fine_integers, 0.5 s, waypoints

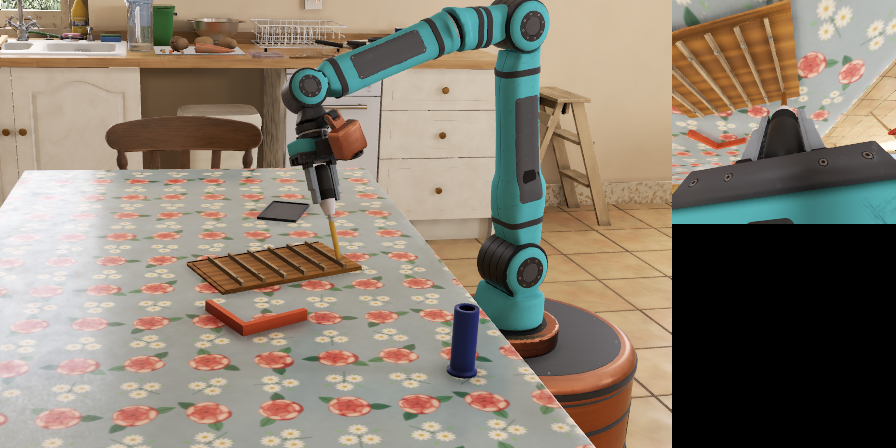R 646 -59 899, 7 42 -91, -99 17 0, 36. Base. Camera 1828 1266 1395, -64 -70 -30, -74 67 3
64601,-5921,89862,-17942,21255,4017,3577,0,0,0

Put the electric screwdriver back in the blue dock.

64556,-6220,91391,-17665,21132,4284,2602,2,6,1
